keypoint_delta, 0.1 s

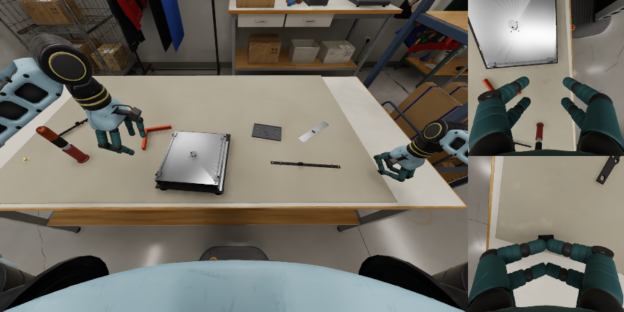R 596 545 304, 0 100 0, -34 0 94, 0, tips 19 -7 109, 19 8 110, -19 5 107, -19 -6 107. L -303 351 297, 0 100 0, -18 0 -98, 50, tips 19 33 131, 19 -33 131, -19 -33 131, -19 33 131. Base. Head 0 55. Camera 602, 0 82 57, 100 0 0

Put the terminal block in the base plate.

R463489519504500497497501504t500505496i500490491m500493495r500507495 L500500500499500496500500505t500500500i500500500m500500500r500500500 B500500500
